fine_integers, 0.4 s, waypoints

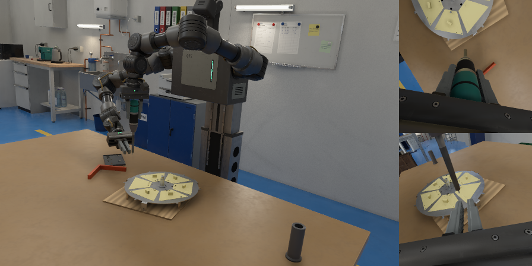R 489 -90 885, 34 89 -30, 93 -36 -1, 9. L 496 -40 1052, 1 0 -100, 89 -46 1, 36. Base. Camera 1362 953 1353, -77 -58 -26, -61 79 7
48948,-8998,88483,-17320,-11843,-12699,881,49605,-4048,105204,26801,16302,57,3559,0,0,0

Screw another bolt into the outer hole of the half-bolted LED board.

48849,-15852,86489,-23004,-13024,-8566,1362,47615,906,101833,28738,12538,97,0,4,-2,0
